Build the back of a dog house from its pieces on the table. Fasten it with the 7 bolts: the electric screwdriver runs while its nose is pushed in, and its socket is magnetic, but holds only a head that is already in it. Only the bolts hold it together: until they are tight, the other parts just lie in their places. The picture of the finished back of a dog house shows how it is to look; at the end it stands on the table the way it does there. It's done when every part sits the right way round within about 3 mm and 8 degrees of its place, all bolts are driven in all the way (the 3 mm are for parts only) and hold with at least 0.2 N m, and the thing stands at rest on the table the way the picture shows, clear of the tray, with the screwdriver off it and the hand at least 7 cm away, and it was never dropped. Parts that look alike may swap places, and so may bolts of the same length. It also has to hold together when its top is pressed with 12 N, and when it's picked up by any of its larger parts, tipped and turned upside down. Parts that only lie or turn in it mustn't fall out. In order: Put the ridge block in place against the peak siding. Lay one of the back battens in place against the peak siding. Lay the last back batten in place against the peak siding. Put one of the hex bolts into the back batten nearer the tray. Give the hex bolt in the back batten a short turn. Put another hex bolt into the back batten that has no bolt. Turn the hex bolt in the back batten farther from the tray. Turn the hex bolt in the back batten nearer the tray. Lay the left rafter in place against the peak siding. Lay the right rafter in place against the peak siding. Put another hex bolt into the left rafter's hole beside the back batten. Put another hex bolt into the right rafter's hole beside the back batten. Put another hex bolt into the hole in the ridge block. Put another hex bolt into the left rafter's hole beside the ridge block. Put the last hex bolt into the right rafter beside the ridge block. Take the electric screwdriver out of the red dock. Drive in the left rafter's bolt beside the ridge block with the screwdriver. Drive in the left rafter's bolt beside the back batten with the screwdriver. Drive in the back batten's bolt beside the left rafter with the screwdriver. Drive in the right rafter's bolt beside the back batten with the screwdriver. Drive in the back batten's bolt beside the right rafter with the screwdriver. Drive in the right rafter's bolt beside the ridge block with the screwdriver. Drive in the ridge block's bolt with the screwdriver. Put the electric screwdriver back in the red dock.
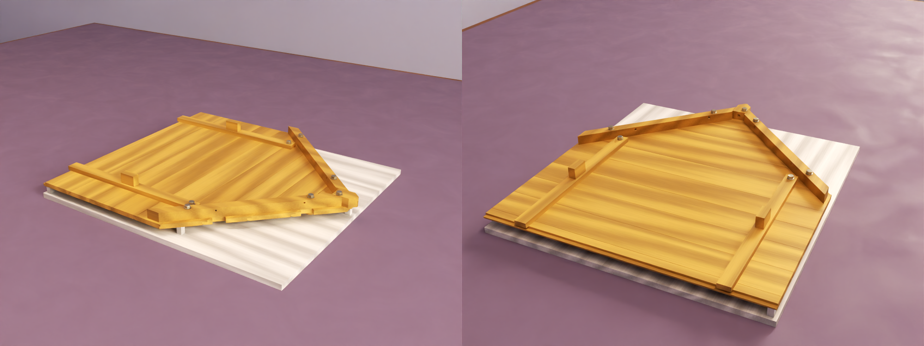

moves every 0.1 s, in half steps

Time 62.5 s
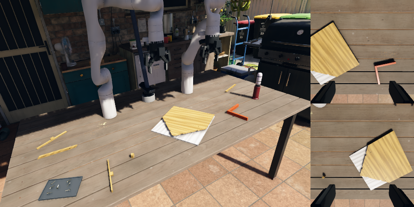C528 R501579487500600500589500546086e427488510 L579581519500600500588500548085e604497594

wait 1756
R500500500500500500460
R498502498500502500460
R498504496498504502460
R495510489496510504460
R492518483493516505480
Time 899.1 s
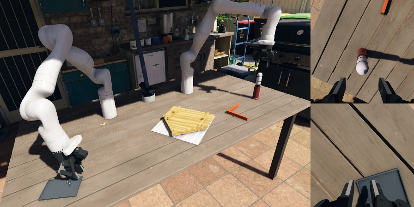C528 R409652385514599503471506404028e400522446 L675602554500600501415499553056e598504561

R440508461493518523500
R461510474494512517500
R477514486497506510500
R488518495
R496518500500500502500
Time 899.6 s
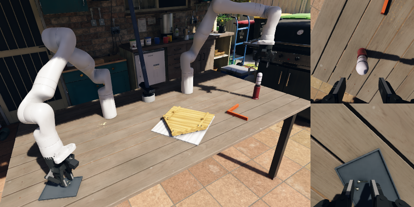C528 R401655380504600499463501407028e404525443 L675602554500600501415499553056e599504561

R500512498
R502508500
hold
hold
R500500500
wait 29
R500502500
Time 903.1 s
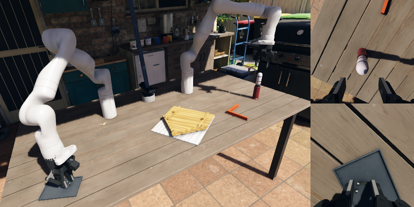C528 R401657380503600499463500407028e404526442 L675602554500600501415499553056e599504561

R500504500
R500508500
R500510500
R502512500
R502512500
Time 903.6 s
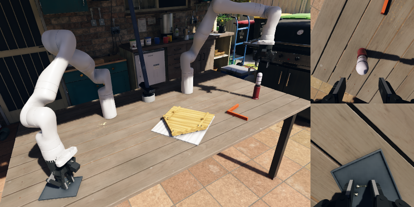C528 R401659380503600499463500407028e404527441 L675602554500600501415499553056e599504561

R500510500
hold
hold
R500502500500500500472
hold
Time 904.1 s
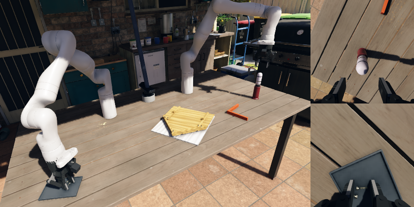C528 R401660380503600499463500407021e404527441 L675602554500600501415499553056e599504561

hold
hold
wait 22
R500498502
R500492502e510494503
R502480500
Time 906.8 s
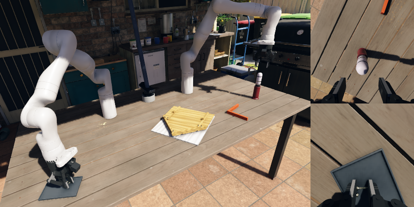C528 R401659380503600499463500407019e405527441 L675602554500600501415499553056e599504561

R504466498
R510466505
R523478512
R550490521
R571498530
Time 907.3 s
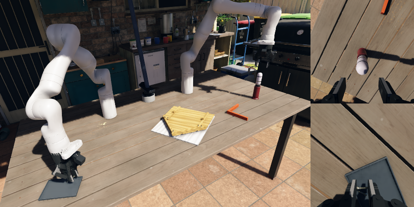C528 R406653383503600499463500407019e409522445 L675602554500600501415499553056e599504561

R585500535
R590502540
R596502542
R596500542
R594502542
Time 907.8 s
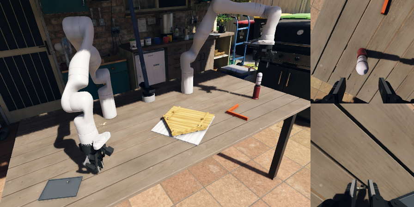C528 R433653394503600499463500407019e423517451 L675602554500600501415499553056e599504561

R594502542
R596504542500500500500
R596504540
R589502538
R579502537
